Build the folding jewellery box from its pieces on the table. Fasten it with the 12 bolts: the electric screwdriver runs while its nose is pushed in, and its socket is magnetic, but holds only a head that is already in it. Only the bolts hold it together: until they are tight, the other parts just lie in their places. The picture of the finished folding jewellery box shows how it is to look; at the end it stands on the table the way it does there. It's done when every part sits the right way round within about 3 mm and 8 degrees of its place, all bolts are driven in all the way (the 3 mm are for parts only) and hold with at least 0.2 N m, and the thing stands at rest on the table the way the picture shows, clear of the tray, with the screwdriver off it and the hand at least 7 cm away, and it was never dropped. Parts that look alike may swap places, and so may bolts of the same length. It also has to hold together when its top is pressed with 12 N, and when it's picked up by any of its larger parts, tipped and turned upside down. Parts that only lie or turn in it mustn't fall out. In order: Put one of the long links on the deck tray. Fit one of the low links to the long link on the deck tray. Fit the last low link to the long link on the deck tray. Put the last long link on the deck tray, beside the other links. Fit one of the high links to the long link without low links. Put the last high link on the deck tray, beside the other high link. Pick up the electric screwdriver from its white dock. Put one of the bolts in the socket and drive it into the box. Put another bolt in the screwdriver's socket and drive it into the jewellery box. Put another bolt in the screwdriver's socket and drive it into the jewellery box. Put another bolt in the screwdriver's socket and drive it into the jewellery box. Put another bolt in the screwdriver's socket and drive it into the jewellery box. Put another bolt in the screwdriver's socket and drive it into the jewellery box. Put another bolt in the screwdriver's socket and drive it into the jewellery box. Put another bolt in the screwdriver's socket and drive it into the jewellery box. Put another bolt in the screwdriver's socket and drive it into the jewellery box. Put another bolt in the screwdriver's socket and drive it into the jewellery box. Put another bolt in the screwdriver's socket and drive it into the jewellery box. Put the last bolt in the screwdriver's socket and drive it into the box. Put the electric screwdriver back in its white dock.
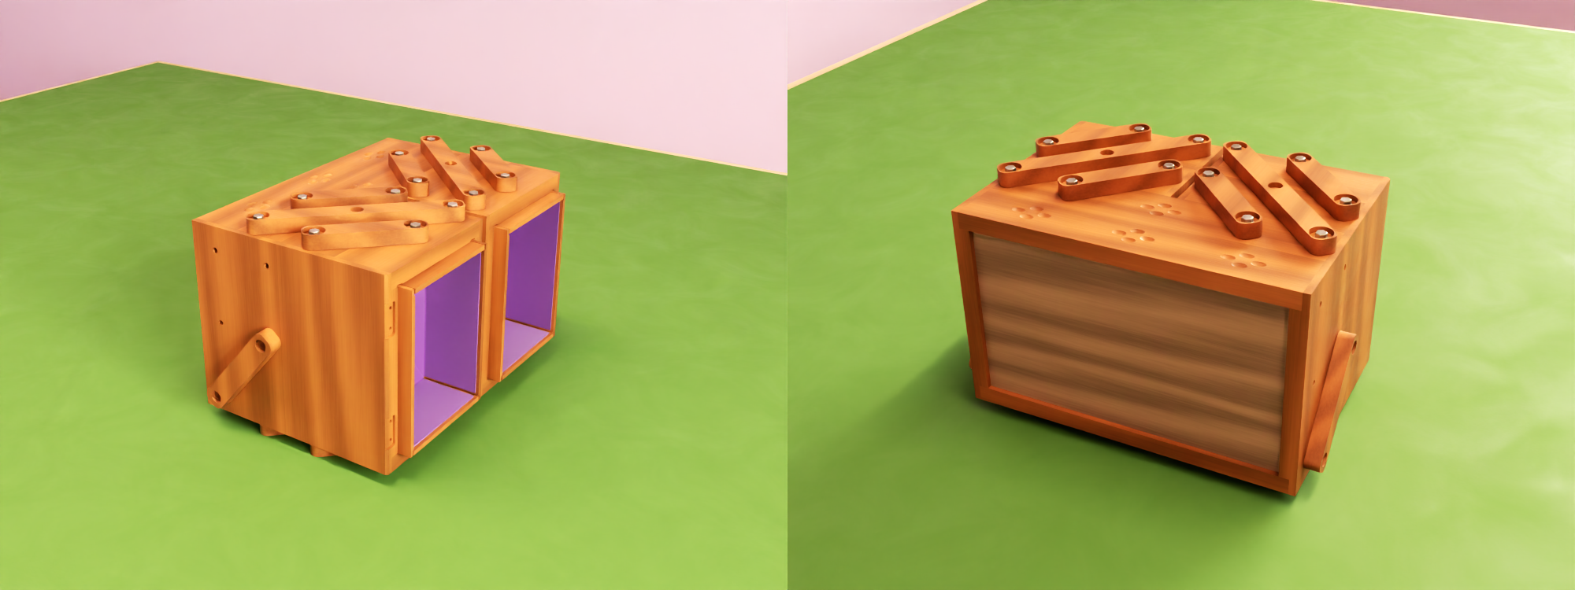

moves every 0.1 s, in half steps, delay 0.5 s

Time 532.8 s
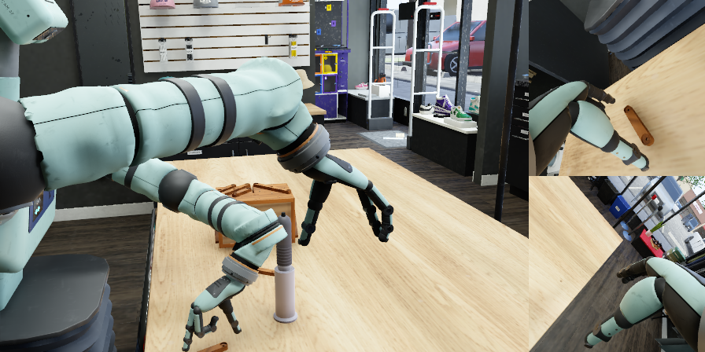C516 R522563401500600500599500516081t513490603i518589604m503589605e445521345 L473627446500600499586501551059t513510604i513412604m505463562e451580513

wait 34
Lt500499500i499501500
L493502503t500496501i500504501
L487510505500498498500t500499500i500501500
L487514505500496498500t500501500
L493516505
L497514504
L498512502
L496508499
L496504501
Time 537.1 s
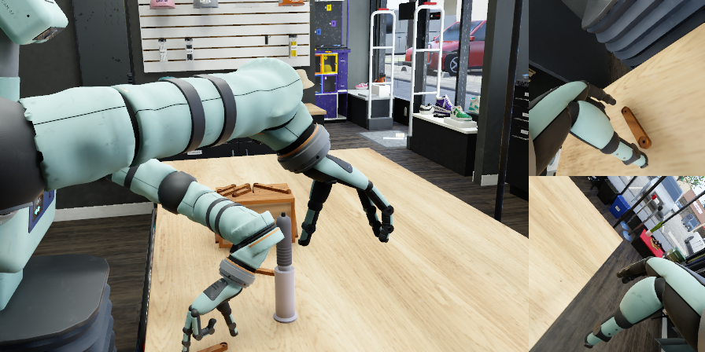C516 R522563401500600500599500516081t513490603i518589604m503589605e445521345 L471630446501600499585500552057t513508604i513414604m505463562e450583515

L498500502
L498498502
hold
hold
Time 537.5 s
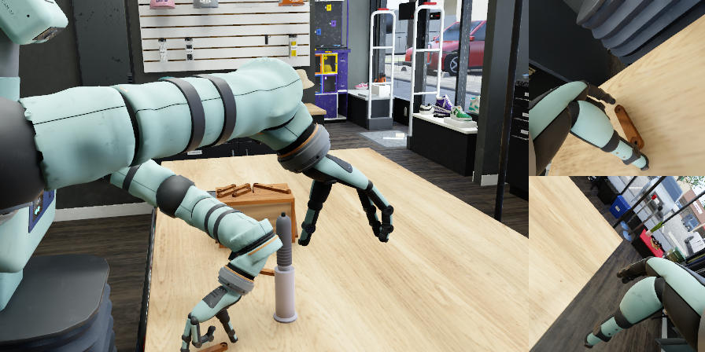C516 R522563401500600500599500516081t513490603i518589604m503589605e445521345 L471633446501600499585500553058t513509604i513413604m505463562e449584515

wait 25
Lt500497501i500506501
L498496502t500495501i500509501
L500494502
Lt500495500i500506500
L497496504502500502500t500496500i500506500
Lt500496500i500506500
